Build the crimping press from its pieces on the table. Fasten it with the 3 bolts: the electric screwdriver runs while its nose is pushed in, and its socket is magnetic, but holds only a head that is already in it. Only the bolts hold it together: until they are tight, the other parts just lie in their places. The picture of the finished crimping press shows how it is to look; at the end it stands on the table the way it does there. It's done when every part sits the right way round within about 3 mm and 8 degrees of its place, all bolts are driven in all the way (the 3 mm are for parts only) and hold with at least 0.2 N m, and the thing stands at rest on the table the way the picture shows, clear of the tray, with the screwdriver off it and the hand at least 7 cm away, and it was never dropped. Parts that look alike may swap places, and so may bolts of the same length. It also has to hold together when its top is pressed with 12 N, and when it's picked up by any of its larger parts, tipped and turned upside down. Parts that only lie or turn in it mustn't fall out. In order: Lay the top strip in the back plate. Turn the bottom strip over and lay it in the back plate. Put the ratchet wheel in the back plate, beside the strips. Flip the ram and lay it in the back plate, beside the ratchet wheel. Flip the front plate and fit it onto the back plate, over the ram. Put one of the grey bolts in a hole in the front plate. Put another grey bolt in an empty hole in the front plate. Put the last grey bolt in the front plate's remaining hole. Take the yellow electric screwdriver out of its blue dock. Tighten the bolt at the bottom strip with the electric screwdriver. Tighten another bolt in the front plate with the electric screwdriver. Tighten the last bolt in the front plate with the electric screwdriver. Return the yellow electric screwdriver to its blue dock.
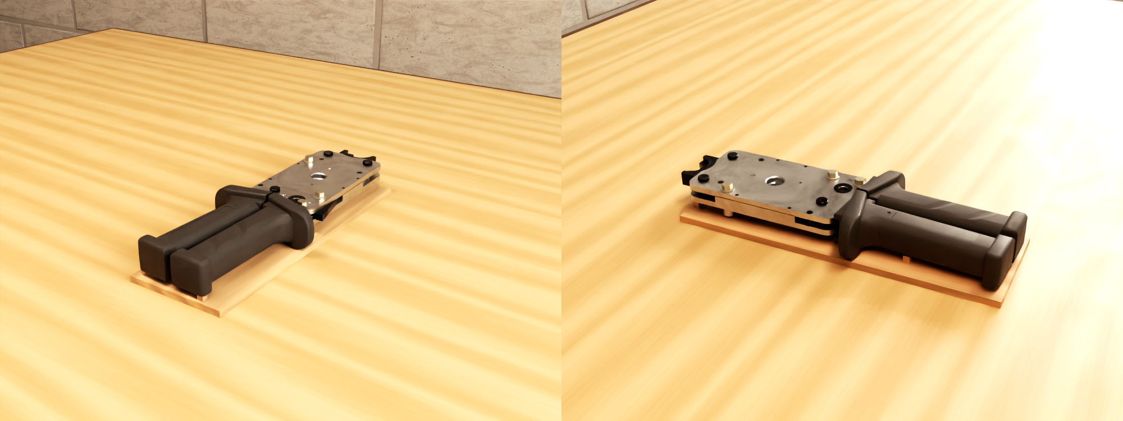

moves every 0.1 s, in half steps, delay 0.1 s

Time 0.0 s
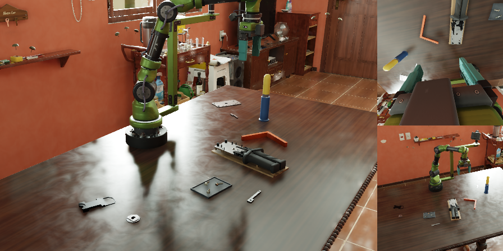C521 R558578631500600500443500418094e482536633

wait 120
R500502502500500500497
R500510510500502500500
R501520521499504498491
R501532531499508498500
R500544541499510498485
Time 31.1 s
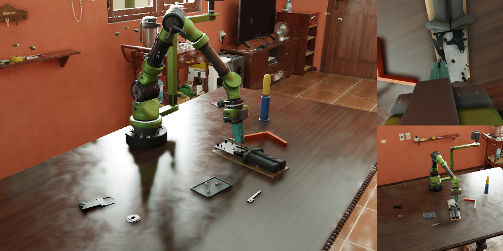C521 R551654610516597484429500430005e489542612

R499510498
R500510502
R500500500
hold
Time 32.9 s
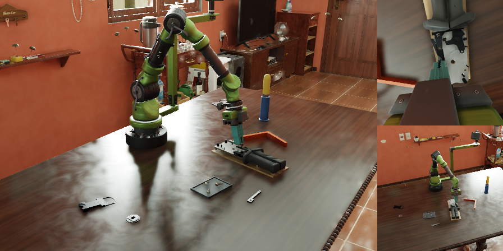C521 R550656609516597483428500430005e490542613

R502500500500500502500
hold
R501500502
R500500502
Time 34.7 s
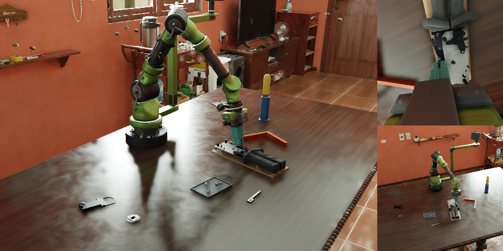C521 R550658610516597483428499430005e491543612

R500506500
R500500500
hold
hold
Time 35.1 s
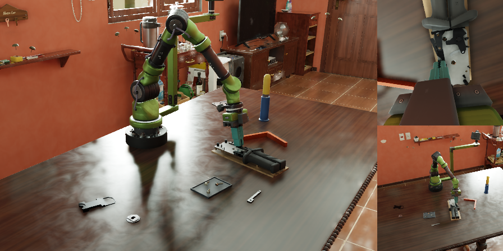C521 R551658610516597483428499430005e491543612

hold
hold
hold
R500500500500500500514
R500500500500500500506
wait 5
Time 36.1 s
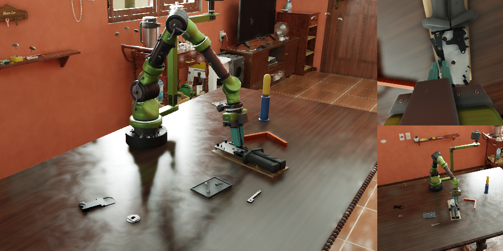C521 R551658610516597483428499430011e491543612

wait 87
R500494500
R500480500
R500472492500504500504
R503472478499512498500
R504476460497520497500
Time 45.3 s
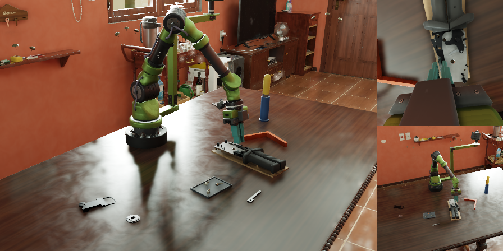C521 R550655609515597482428499431011e489542613

R506480444497528497500
R506486434497532497500
R507486430494534499500
R507486428492536498505
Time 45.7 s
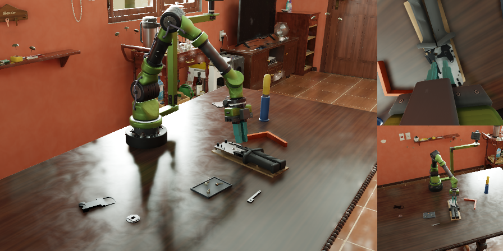C521 R552650595513596476414499449015e487542612

R507486430493536496500
R505490429495536497503
R503492429494536499500
R503494429492536500503
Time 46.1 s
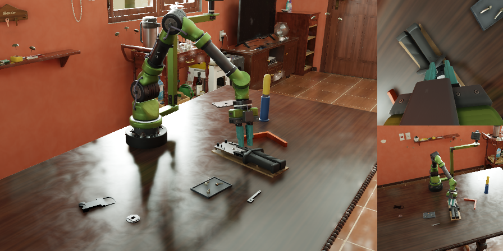C521 R553647580507595469403499475023e490544609

R505498431492536500500
R507500432492536498503
R507504432492536498500
R507506432494536501500e530532470
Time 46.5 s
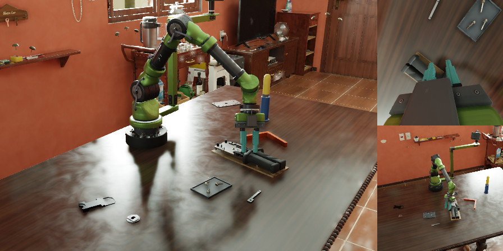C521 R554647566499593464400499499029e494547606

R507508430494536501500
R505512429492536500500
R505518431491536502500
R506520435493534502500
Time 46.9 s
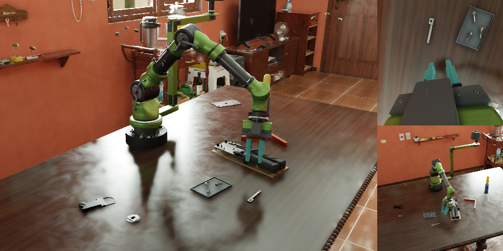C521 R555649551488591461404499528029e501555600

R505518437493532502500
R504518441495530503500
R506516452496526501500
R504512466496518501500
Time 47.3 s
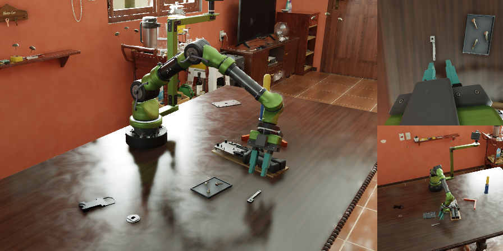C521 R556653535475589462415499553029e511570593

R502508476496512501500
R500504484498508500500
hold
hold
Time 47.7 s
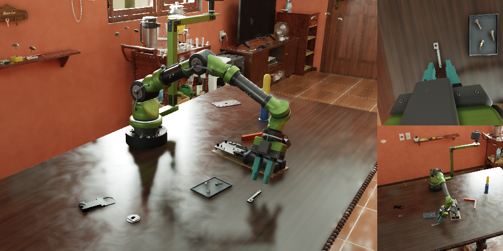C521 R557655531471588463420500561029e513574592

hold
R502500500
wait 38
R500504500
R499512498
